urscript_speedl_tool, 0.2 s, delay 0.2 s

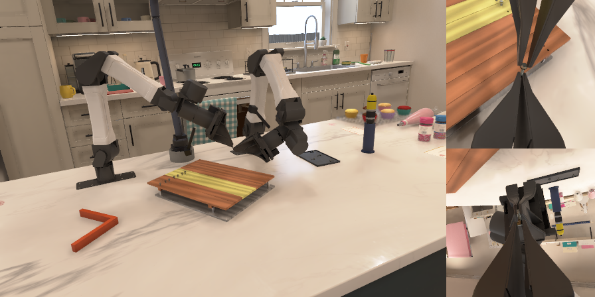R 2 298 987, 87 49 6, -7 1 100, 6. L 24 315 988, -87 49 -6, -7 1 100, 2. Camera 412, -2 30 95, 100 7 0

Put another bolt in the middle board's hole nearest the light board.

speedl(in_tool([0.000, 0.000, 0.000, 0.00, 0.00, 0.00]), a=5) # right
rq_move(245) # right
speedl(in_tool([0.000, 0.000, 0.000, 0.00, 0.00, 0.00]), a=5) # left
rq_move(228) # left
